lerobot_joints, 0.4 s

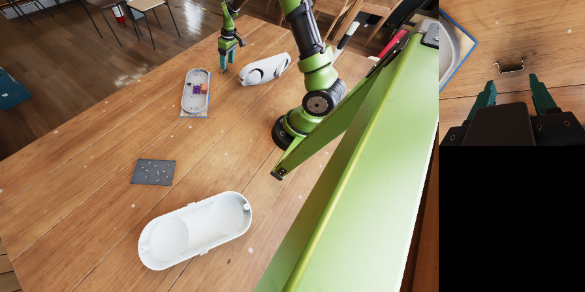R joints 2 43 -22 85 0 66 -51, 470 -146 56, 0 1 -100, 6 -100 0, 58. Camera 21 451 527, 30 -36 -88, -77 -64 0
{"j1.pos": 2.5, "j2.pos": 42.9, "j3.pos": -22.1, "j4.pos": 84.8, "j5.pos": 0.4, "j6.pos": 65.7, "j7.pos": -51.2, "grip.pos": 62}

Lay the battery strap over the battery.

{"j1.pos": 3.3, "j2.pos": 45.1, "j3.pos": -20.8, "j4.pos": 86.8, "j5.pos": 3.5, "j6.pos": 59.8, "j7.pos": -50.5, "grip.pos": 62}
